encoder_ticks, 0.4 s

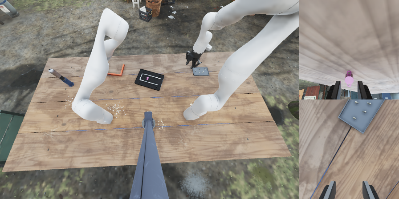R joints 1 17 4 114 -2 49 -55, 420 -344 171, 0 0 -100, -86 -50 0, 42. L joints 35 57 43 119 105 10 2, 558 485 45, 36 64 -68, -87 49 0, 27. Camera -104 -3 800, 36 -2 -93, -5 -100 0
2060,2243,2098,3350,2028,2600,1417,42,2451,2698,2537,3402,3245,2165,2069,27

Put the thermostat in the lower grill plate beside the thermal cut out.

2060,2243,2098,3350,2028,2600,1417,42,2418,2701,2503,3394,3280,2190,2043,27
